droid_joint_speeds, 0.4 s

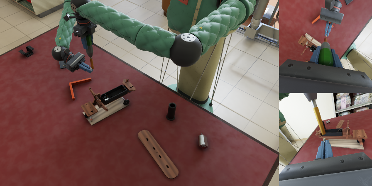R joints 60 64 -84 98 -19 64 -104, 681 -268 144, -20 96 -18, 98 20 -3, 3. L joints 93 6 -88 94 -88 92 10, 678 -245 327, 1 0 -100, -98 -21 -1, 33. Torso joints 699. Camera 1254 583 1057, -51 -44 -74, -65 76 0

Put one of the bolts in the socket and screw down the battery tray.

[0.01, -0.02, -0.03, -0.02, 0.06, 0.02, -0.09, 1.00, 0.00, 0.00, 0.00, 0.00, 0.00, 0.00, 0.00, 0.82, 0.000]
